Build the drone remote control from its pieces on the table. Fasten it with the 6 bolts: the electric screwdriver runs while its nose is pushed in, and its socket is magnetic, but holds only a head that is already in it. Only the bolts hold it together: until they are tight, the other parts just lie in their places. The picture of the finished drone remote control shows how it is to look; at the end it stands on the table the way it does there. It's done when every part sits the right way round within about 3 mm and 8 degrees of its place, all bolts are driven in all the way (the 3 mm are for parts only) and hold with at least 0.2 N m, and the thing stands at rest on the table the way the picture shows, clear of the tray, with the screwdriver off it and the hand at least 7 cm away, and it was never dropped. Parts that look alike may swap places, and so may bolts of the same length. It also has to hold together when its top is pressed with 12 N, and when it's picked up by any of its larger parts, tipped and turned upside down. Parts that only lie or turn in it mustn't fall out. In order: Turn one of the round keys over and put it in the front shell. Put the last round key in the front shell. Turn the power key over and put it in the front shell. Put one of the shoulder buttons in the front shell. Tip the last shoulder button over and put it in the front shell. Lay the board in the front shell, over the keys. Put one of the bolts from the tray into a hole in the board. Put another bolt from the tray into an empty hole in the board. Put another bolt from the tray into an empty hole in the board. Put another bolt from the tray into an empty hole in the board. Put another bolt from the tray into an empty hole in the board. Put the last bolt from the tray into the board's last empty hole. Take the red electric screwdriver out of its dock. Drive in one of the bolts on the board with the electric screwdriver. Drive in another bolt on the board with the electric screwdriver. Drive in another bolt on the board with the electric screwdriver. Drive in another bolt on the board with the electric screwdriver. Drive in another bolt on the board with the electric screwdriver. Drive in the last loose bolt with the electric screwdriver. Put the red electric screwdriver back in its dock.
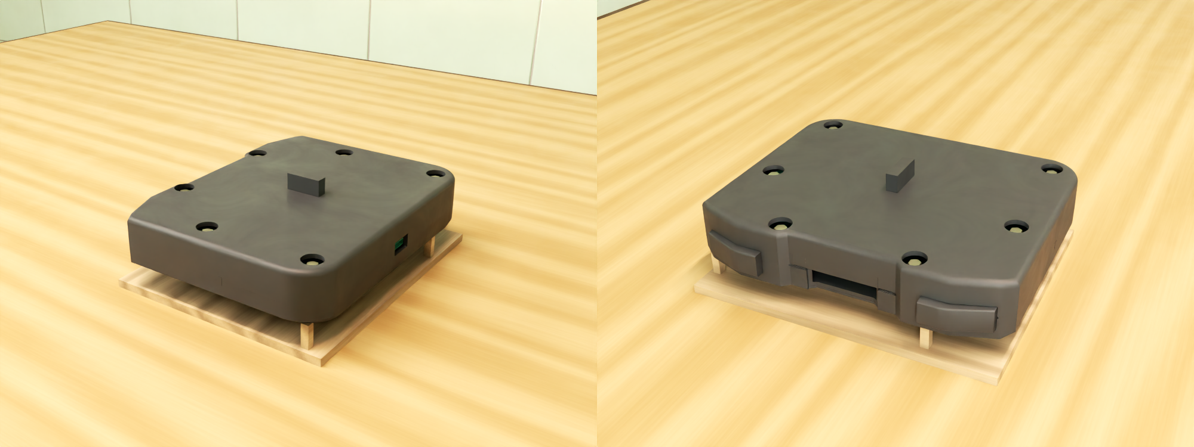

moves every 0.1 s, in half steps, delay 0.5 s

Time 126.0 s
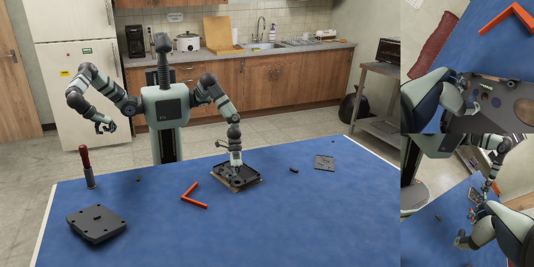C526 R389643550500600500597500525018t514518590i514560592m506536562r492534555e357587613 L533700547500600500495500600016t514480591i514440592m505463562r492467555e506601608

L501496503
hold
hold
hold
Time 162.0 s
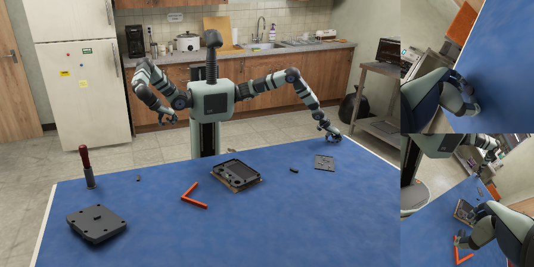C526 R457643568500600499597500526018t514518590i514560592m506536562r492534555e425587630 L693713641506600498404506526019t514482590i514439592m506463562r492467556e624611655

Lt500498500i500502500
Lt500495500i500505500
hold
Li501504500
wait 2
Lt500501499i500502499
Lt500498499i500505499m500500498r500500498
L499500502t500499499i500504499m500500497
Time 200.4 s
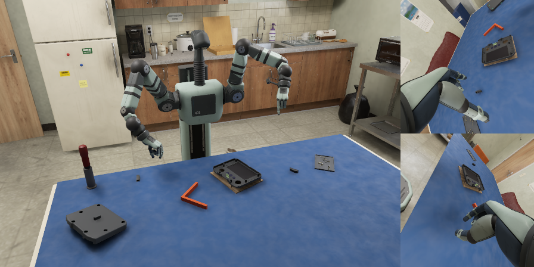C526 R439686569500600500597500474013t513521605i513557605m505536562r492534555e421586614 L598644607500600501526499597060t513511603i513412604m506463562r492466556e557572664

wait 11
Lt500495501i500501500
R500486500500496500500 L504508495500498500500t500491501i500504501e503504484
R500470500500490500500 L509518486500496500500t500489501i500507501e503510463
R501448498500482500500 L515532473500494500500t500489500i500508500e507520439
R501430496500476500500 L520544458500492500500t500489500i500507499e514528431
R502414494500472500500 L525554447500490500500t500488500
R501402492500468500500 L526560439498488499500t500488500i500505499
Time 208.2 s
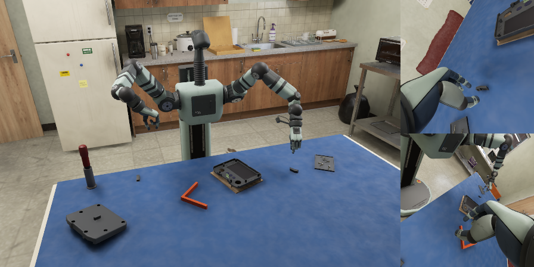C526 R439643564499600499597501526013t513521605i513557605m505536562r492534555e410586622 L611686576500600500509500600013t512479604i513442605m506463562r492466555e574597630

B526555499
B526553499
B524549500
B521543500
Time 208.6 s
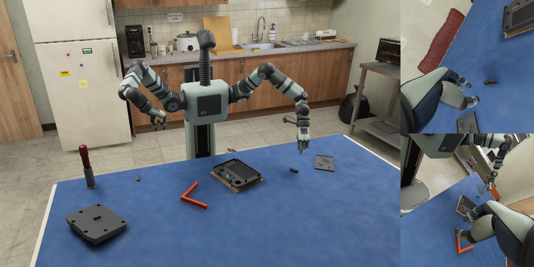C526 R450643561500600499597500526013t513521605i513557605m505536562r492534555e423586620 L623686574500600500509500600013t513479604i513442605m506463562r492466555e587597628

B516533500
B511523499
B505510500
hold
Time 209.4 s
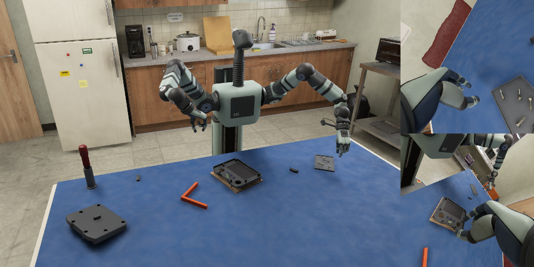C526 R494643553499600499597501525013t513521605i513557605m505536562r492534555e465586612 L667687565499600500510500600013t513479604i513442605m506463562r492466555e628597619

hold
hold
hold
hold
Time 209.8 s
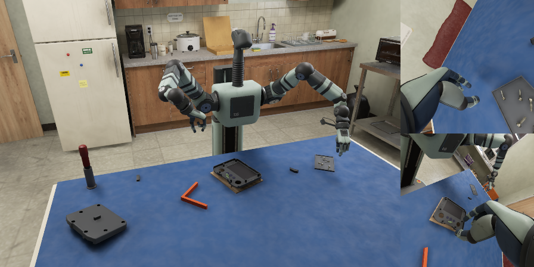C526 R493643554500600499597500525013t513521605i513557605m505536562r492534555e465586612 L665686565500600500510500600013t513479604i513442605m506463562r492466555e629597619

hold
hold
hold
hold
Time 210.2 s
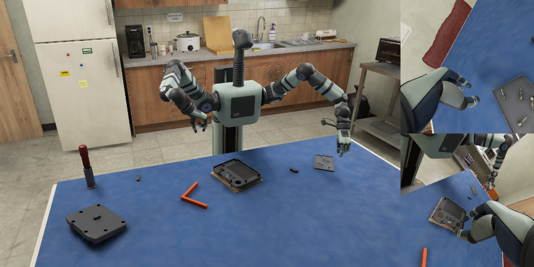C526 R494643553499600499597501525013t513521605i513557605m505536562r492534555e466586612 L666686565500600500509500600013t513479604i513442605m506463562r492466555e629597619

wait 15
R508504502 L498490506
R520512504501498498500 L496476513500502500500
R538522506 L492458525500504500500
R556530508501496496500 L487440536500506500500
R570532510503494497500 L485424541500508500500
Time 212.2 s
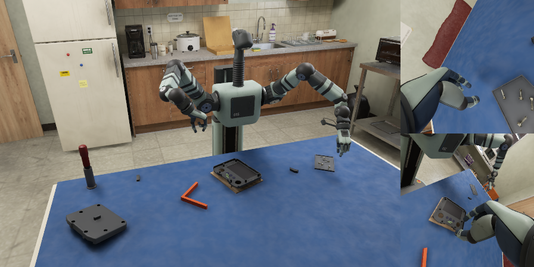C526 R494643553499600499597501525013t513521605i513557605m505536562r492534555e466586612 L666686565500600500509500600013t513479604i513442605m506463562r492466555e629597619

R581532509504492495500 L483414545500510500500
R589532510504492495500 L480408548500510500500
R592532508504494495500 L478410550501510503500
R592530506504494495500 L477412553501508503500
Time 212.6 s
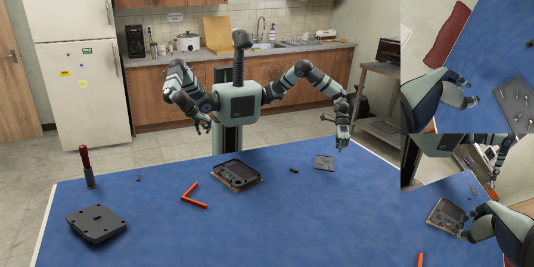C526 R500647554500600500596500527013t513521605i513557605m505536562r492534555e469585611 L665680568500600500511500599014t513479604i513442605m506463562r492466555e627593622

R592530506502492492500 L475414557502508501500
R591530506502492492500 L475424557500508500500
R589530505504494495500 L478442556500506500500
R591530504504494495500 L483470545502504501500
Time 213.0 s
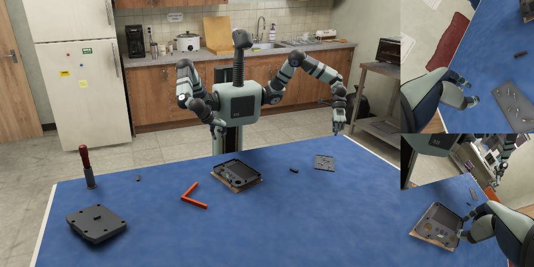C526 R518655555504600503595495532013t513521605i513557605m505536562r492534555e478584605 L660661578500600500519500598014t513479604i513442605m506463562r492466555e621583632

R592532506504494495500 L491502527e491498501
R591534506504494495500 L496516511
R587534503504494495500
R587532505502494494500
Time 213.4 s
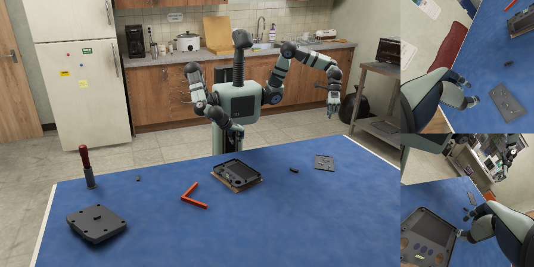C526 R539661556508599507592490537013t513521605i513557605m505536562r492534555e487587598 L655643590500600500524500597014t513479604i513442605m506463562r492466555e614575645

R585534508501494496500
R585536510503494497500
R587538509504496495500
R588540507502496494500
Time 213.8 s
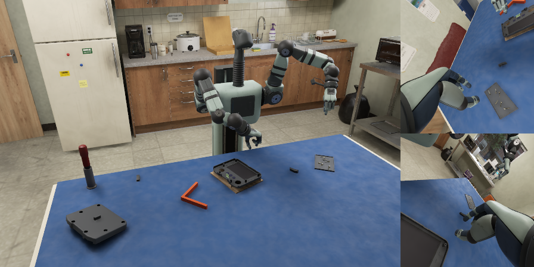C526 R559669557510599510590486541013t513521605i513557605m505536562r492534555e498593589 L654643595500600501525499597014t513479604i513442605m506463562r492466555e611573649

R586542507501496496500
R584544506503496497500
R580546505
R570548504501498498500
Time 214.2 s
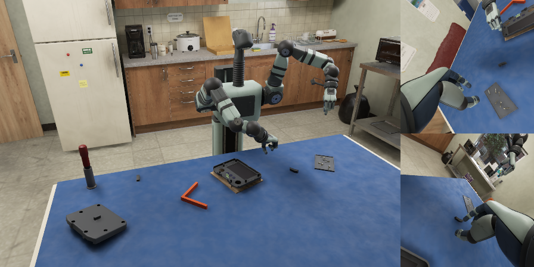C526 R579677558512598514588483545013t513521605i513557605m505536562r492534555e510602583 L654643596500600501525499597014t513479604i513442605m506463562r492466555e610573649

R556544503
R537536503
R522528505
R510516503
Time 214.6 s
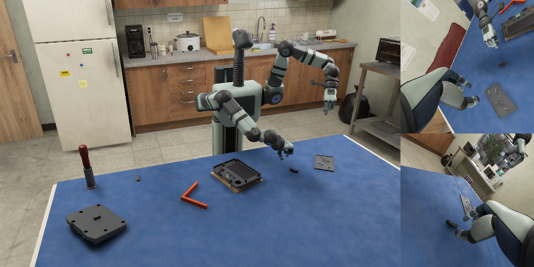C526 R599687559514598517586480547013t513521605i513557605m505536562r492534555e522616578 L654643595500600501525499597014t513479604i513442605m506463562r492466555e610573649

R501506503
hold
hold
hold
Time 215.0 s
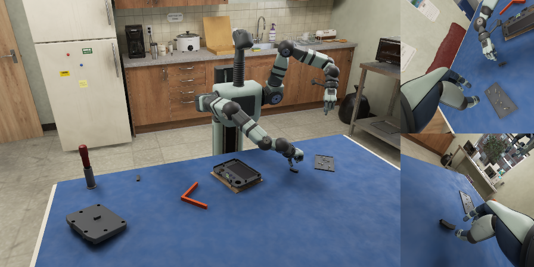C526 R610696560514598517585479548013t513521605i513557605m505536562r492534555e532631578 L654643595499600501525499597014t513479604i513442605m506463562r492466555e610573649

hold
hold
hold
hold
hold
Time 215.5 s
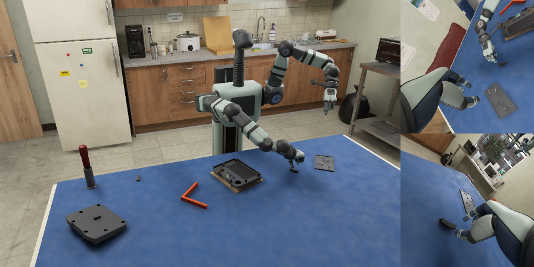C526 R611698560515598517585479548013t513521605i513557605m505536562r492534555e533633578 L654643595499600501525499597014t513479604i513442605m506463562r492466555e610573649

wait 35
B500503500
B500513500
B500526500
B500535500
B500537500
B500528500
B500513500
hold
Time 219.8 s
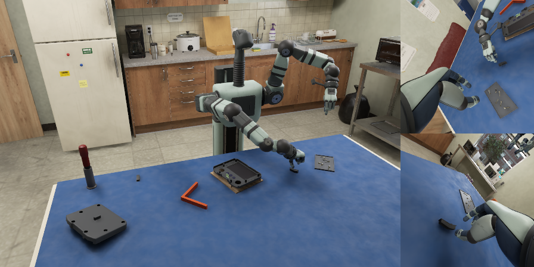C526 R612698560515597517585479548013t513521605i513557605m505536562r492534555e535633578 L655643596500600501525499597014t513479604i513442605m506463562r492466555e613573649

hold
hold
hold
hold
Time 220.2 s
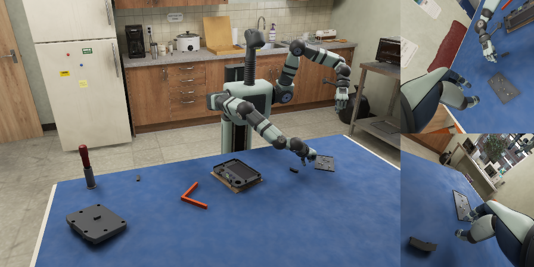C526 R629698565514598516585480548013t513521605i513557605m505536562r492534555e549633582 L672644600499600501525500597014t513479604i513442605m506463562r492466555e627573653

hold
hold
hold
hold
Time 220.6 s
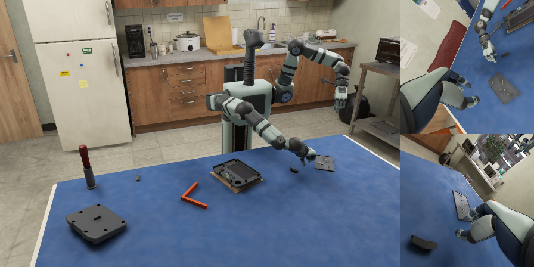C526 R626698564515597517585479548013t513521605i513557605m505536562r492534555e549633582 L669643599500600501526499597014t513479604i513442605m506463562r492466555e627573653

hold
hold
hold
hold
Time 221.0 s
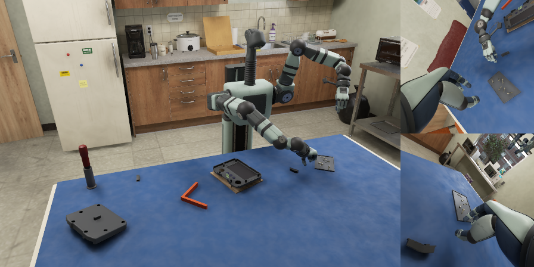C526 R628698564514598517585479548013t513521605i513557605m505536562r492534555e550633582 L671643600499600501525499597014t513479604i513442605m506463562r492466555e627573653

hold
hold
hold
hold
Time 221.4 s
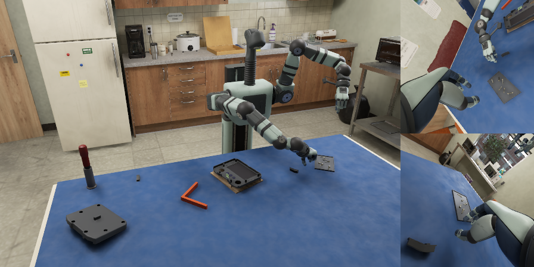C526 R628698564515598516585479548013t513521605i513557605m505536562r492534555e550633582 L670643600499600501525499597014t513479604i513442605m506463562r492466555e627573653

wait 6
R491496501498494499500
R484494499497482497500
R476492497493474496500
R470490497494468494500
R464490495494464494500
R459492495494464494500
R459494495494464494500
R458496495494464492500
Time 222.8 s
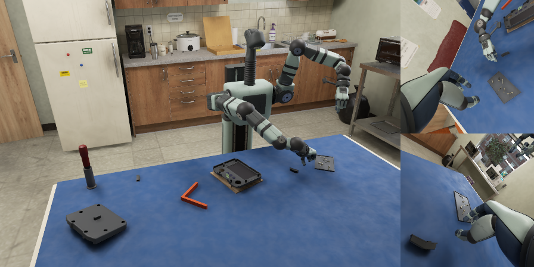C526 R626697564514598516582479554013t513521605i513557605m505536562r492534555e549635582 L671643600499600501525499597014t513479604i513442605m506463562r492466555e627573653

R461504496496474494500
R471512499499486497500
R483512501
hold
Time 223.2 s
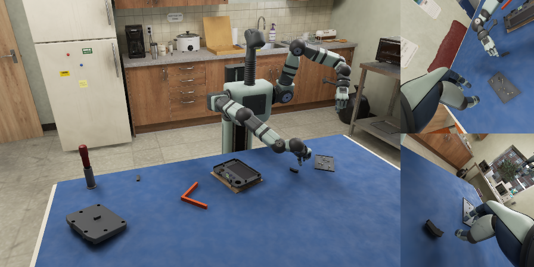C526 R619696562515598515564479574013t513521605i513557605m505536562r492534555e548641581 L670643600499600501525499597014t513479604i513442605m506463562r492466555e627573653

hold
hold
hold
hold
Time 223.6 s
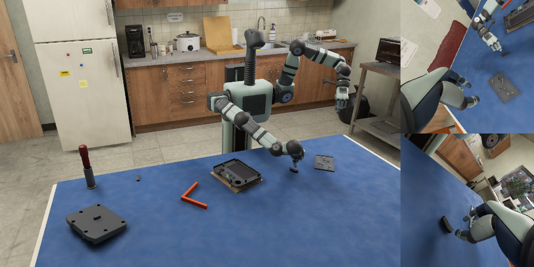C526 R612697561516598515547479585013t513521605i513557605m505536562r492534555e546646580 L670643600499600501525499597014t513479604i513442605m506463562r492466555e627573653

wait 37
R494508504498504499500
R492522504498508499500
R491530503501510498500
R492532504501510498500
R495526503
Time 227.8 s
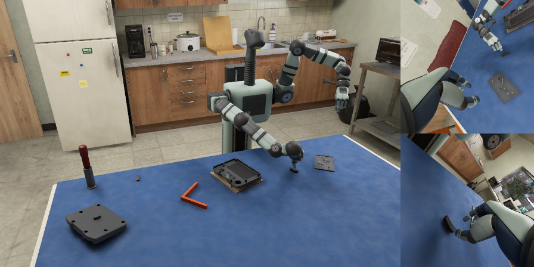C526 R611697561516598515547479586013t513521605i513557605m505536562r492534555e546646580 L670643600499600501525499597014t513479604i513442605m506463562r492466555e627573653

R496520505
R498516506500502500500
R500516506
R499512504
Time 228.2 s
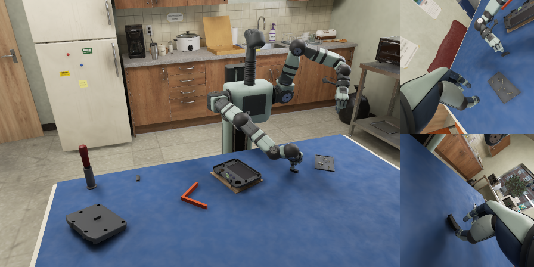C526 R610702561517598514551479583013t513521605i513557605m505536562r492534555e545646579 L670643600499600501525499597014t513479604i513442605m506463562r492466555e627573653

hold
hold
Rt499499500
Rt499498500
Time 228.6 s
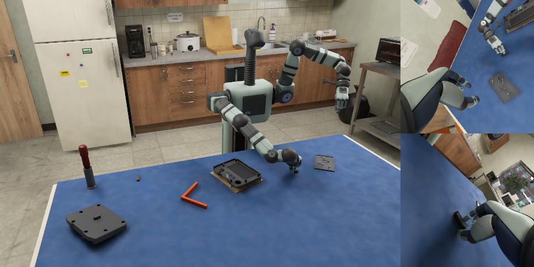C526 R610707562518597514554479582013t513521605i513558605m505536562r492534555e545648579 L670643600499600501525499597014t513479604i513442605m506463562r492466555e627573653

hold
hold
Ri499501500
Rt500503500i500498500
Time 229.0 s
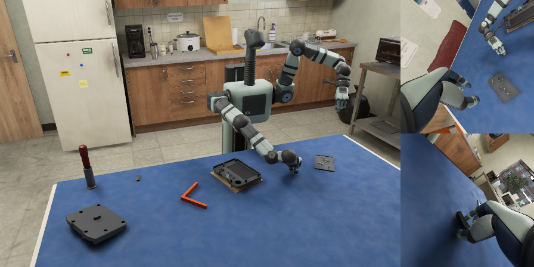C526 R610708562518597513554479581012t513522604i513558605m505536562r492534555e545649579 L670643600499600501525499597014t513479604i513442605m506463562r492466555e627573653

Rt500504500i500497500
Ri500496500
Rt500504500i500496500
Rt500503500i500501500
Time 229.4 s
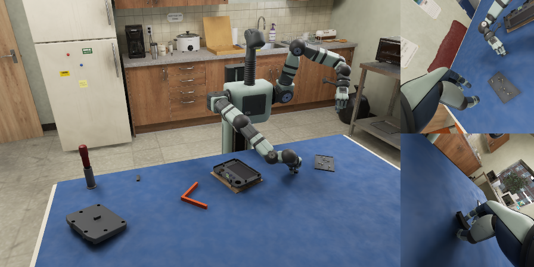C526 R610708562518598513554479581012t513522604i513558605m505536562r492534555e545649579 L670643600499600501525499597014t513479604i513442605m506463562r492466555e627573653

Rt500503500
Rt500503500
Rt499503500
Rt499503500
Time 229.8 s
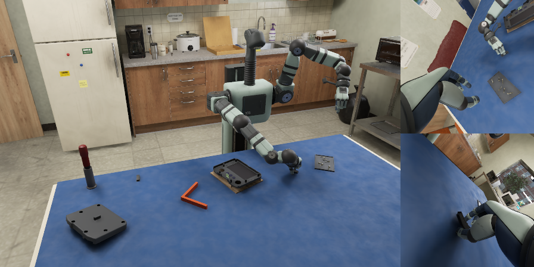C526 R610709562518598513554479581008t513525604i513556605m505536562r492534555e545649579 L670643600499600501525499597014t513479604i513442605m506463562r492466555e627573653

Rt500503500
Rt500504500
hold
Rt500503500
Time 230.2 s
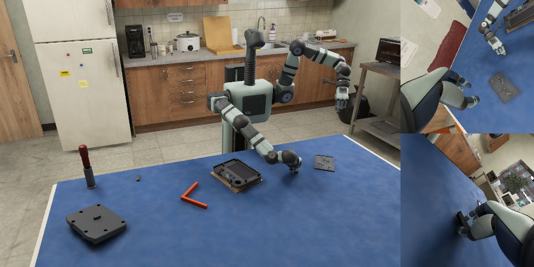C526 R610709562518597514554479581005t513529604i513557605m505536562r492534555e545649579 L670643600499600501525499597014t513479604i513442605m506463562r492466555e627573653

Rt500504500
Rt500502500
Rt500503498i500495499m500500499
Rt501507497i501490498m500500497r500500498
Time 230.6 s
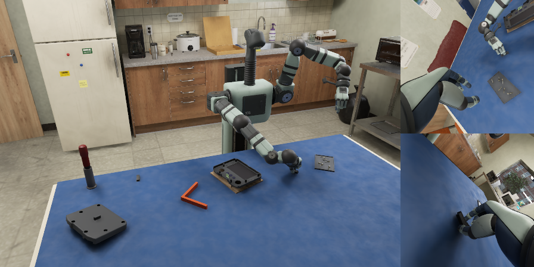C526 R610709562518597514554479581002t513532604i513557605m505536562r492534555e545649579 L670643600499600501525499597014t513479604i513442605m506463562r492466555e627573653

Rt501509496i501488497
Ri501491498m500500497r500500497
Rt501509497m500500497
Rr500500498
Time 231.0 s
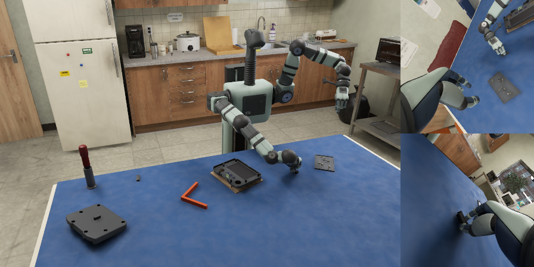C526 R610709562518597513554479581000t513535604i513557605m505536562r492534555e545649579 L670643600499600501525499597014t513479604i513442605m506463562r492466555e627573653

Rm500500497r500500498
Ri501492498r500500498
Rm500500497r500500498
Rr500500498
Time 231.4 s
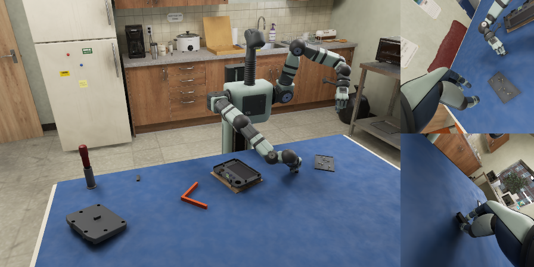C526 R610709562518597513554479581000t513537603i513553605m505536559r492534553e545649579 L670643600499600501525499597014t513479604i513442605m506463562r492466555e627573653

R497496503i501491497r500501498
R497486503t502509497m500501498
R497470501r500501499
R497454501r500501499
R497444501
R497434503r500501499
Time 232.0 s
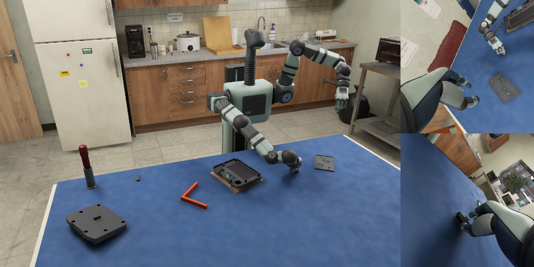C526 R610709562518597514554479581000t513537603i513553605m505536554r492534549e545649579 L670643600499600501525499597014t513479604i513442605m506463562r492466555e627573653

R497430503
R497436501
R497448501
R497462501
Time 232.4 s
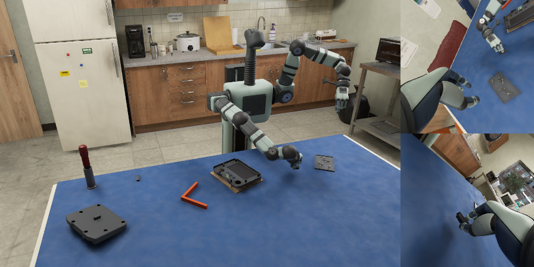C526 R610701561518598513554479581000t513537604i513553605m505537553r492535548e544645579 L670643600499600501525499597014t513479604i513442605m506463562r492466555e627573653

R497476503
hold
hold
hold
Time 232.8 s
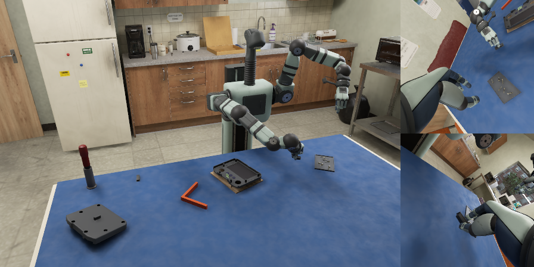C526 R610688561518598513554479581000t513537604i513553605m505537553r492536547e542636579 L670643600499600501525499597014t513479604i513442605m506463562r492466555e627573653

hold
hold
hold
hold
